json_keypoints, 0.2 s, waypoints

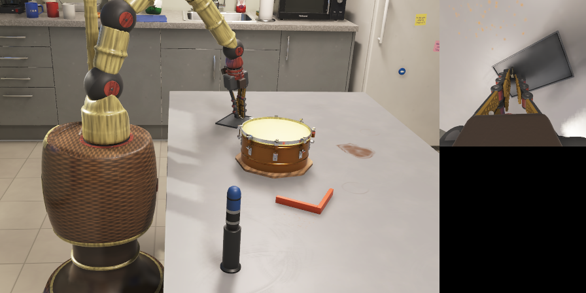R 530 321 25, 14 12 -98, -85 -49 -18, 12. Base. Camera 264 -1623 694, 9 92 -39, 100 -8 3
{"arm": {"points": [513.7, 306.5, 143.2, 543.7, 329.1, 28.1, 516.8, 313.6, 22.4]}, "base": [0.0, 0.0, 0.000]}

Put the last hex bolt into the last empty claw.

{"arm": {"points": [513.2, 304.6, 143.1, 545.2, 327.9, 28.3, 513.6, 310.3, 21.9]}, "base": [0.0, -0.7, 0.000]}
